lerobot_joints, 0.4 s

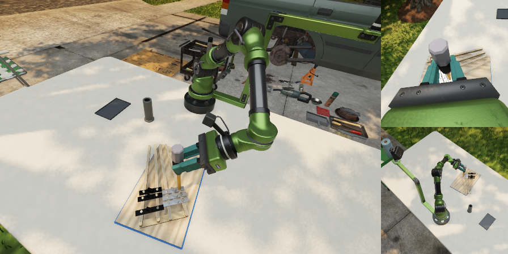R joints -52 43 -23 80 -68 86 -90, 488 151 173, 40 -73 -55, -88 -47 -1, 29. Camera 721 275 562, -66 -29 -69, -47 88 8
{"j1.pos": -52.1, "j2.pos": 43.4, "j3.pos": -22.5, "j4.pos": 79.6, "j5.pos": -68.0, "j6.pos": 85.8, "j7.pos": -89.8, "grip.pos": 31}

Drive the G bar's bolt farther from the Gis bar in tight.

{"j1.pos": -54.2, "j2.pos": 45.6, "j3.pos": -23.5, "j4.pos": 78.9, "j5.pos": -70.0, "j6.pos": 87.8, "j7.pos": -89.0, "grip.pos": 0}
